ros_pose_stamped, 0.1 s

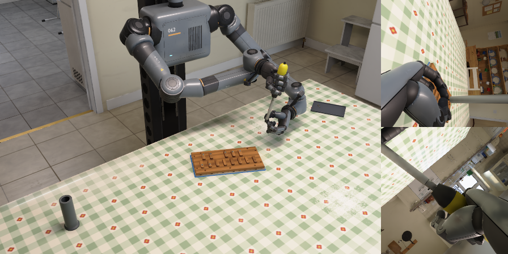R 629 91 283, 77 -64 6, 64 74 -19, 0, tips 38 58 105, 24 37 71, 6 36 70, -12 32 63. L 573 95 109, -26 -94 24, -79 35 50, 0, tips 18 -41 107, 24 -52 108, 6 -44 68, -13 -41 61. Base. Camera 1553 -823 950, -72 43 -55, 52 86 -2
right_pose: {position: {x: 0.6287, y: 0.0906, z: 0.2835}, orientation: {x: 0.170, y: 0.662, z: -0.315, w: 0.658}}
right_gripper: {position: 0.0000}
right_thumb: {thumb_x: 0.0379, thumb_y: 0.0579, thumb_z: 0.1051}
right_index: {index_x: 0.0240, index_y: 0.0366, index_z: 0.0705}
right_middle: {middle_x: 0.0056, middle_y: 0.0356, middle_z: 0.0697}
right_ring: {ring_x: -0.0125, ring_y: 0.0324, ring_z: 0.0634}
left_pose: {position: {x: 0.5729, y: 0.0951, z: 0.1093}, orientation: {x: 0.491, y: -0.372, z: 0.291, w: 0.732}}
left_gripper: {position: 0.0000}
left_thumb: {thumb_x: 0.0180, thumb_y: -0.0406, thumb_z: 0.1068}
left_index: {index_x: 0.0244, index_y: -0.0518, index_z: 0.1079}
left_middle: {middle_x: 0.0056, middle_y: -0.0440, middle_z: 0.0684}
left_ring: {ring_x: -0.0133, ring_y: -0.0413, ring_z: 0.0607}
base: {forward: 0.0000, left: 0.0000, turn_left: 0.000}

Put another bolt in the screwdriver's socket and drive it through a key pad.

right_pose: {position: {x: 0.6289, y: 0.0907, z: 0.2862}, orientation: {x: 0.171, y: 0.664, z: -0.314, w: 0.657}}
right_thumb: {thumb_x: 0.0370, thumb_y: 0.0617, thumb_z: 0.1032}
right_index: {index_x: 0.0220, index_y: 0.0446, index_z: 0.0566}
right_middle: {middle_x: 0.0086, middle_y: 0.0456, middle_z: 0.0577}
right_ring: {ring_x: -0.0115, ring_y: 0.0436, ring_z: 0.0536}
left_pose: {position: {x: 0.5727, y: 0.0950, z: 0.1099}, orientation: {x: 0.491, y: -0.372, z: 0.291, w: 0.732}}
left_thumb: {thumb_x: 0.0195, thumb_y: -0.0429, thumb_z: 0.1058}
left_index: {index_x: 0.0245, index_y: -0.0487, index_z: 0.1062}
left_middle: {middle_x: 0.0056, middle_y: -0.0440, middle_z: 0.0685}
left_ring: {ring_x: -0.0133, ring_y: -0.0414, ring_z: 0.0602}
